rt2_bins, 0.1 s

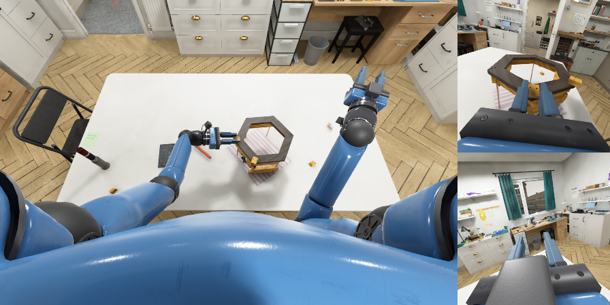R 556 -439 569, 90 -42 9, -42 -91 0, 40. L 538 -27 212, 10 -98 -18, -99 -10 -1, 23. Base. Head 0 64. Camera 91 0 976, 44 0 -90, 0 -100 0

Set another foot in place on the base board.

0 128 128 128 128 128 128 145 128 128 128 128 128 128 145 128 128 128 128 128
